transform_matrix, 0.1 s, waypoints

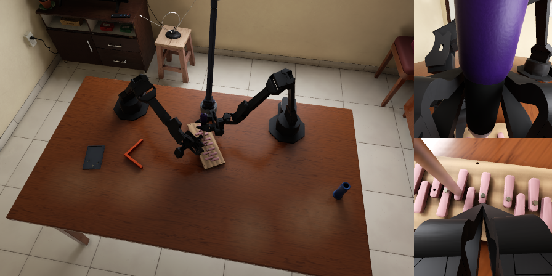R 279 14 29, -38 44 -81, 75 66 1, 0. L 245 -14 170, 36 -93 0, -93 -36 -1, 29. Camera 1114 200 1395, -54 -10 -83, -18 98 -1
right matrix: -0.539 0.753 -0.378 0.279 0.610 0.658 0.442 0.014 0.581 0.007 -0.814 0.029; gripper: 0.000
left matrix: -0.007 -0.931 0.365 0.245 0.001 -0.365 -0.931 -0.014 1.000 -0.006 0.003 0.170; gripper: 0.029

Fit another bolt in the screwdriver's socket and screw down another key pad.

right matrix: -0.542 0.750 -0.379 0.279 0.613 0.661 0.432 0.014 0.575 0.002 -0.818 0.029
left matrix: -0.003 -0.935 0.356 0.244 -0.011 -0.356 -0.935 -0.015 1.000 -0.007 -0.010 0.189; gripper: 0.020
